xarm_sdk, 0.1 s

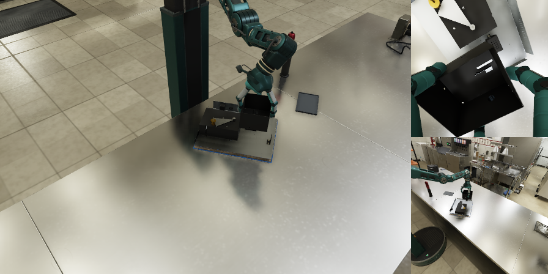R 587 -243 197, -3 7 -100, 44 90 5, 103, tips 0 -64 152, 44 25 152, -57 33 153. Base. Camera 1154 -1002 932, -54 48 -69, 67 74 0
arm.set_servo_cartesian([587.2, -243.4, 196.6, 177.2, -3.2, 154.2])
arm.set_gripper_position(593)
arm.move_thumb(0.0, -63.7, 152.3)
arm.move_index(43.6, 25.2, 152.5)
arm.move_middle(-56.7, 32.7, 152.8)
base.move(0.0, 0.0, 0.0)

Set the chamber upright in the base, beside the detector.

arm.set_servo_cartesian([589.2, -244.0, 172.4, 177.3, -4.3, 153.8])
arm.set_gripper_position(508)
arm.move_thumb(-1.0, -31.7, 149.3)
arm.move_index(19.6, 17.2, 147.5)
arm.move_middle(-22.7, -0.3, 145.8)
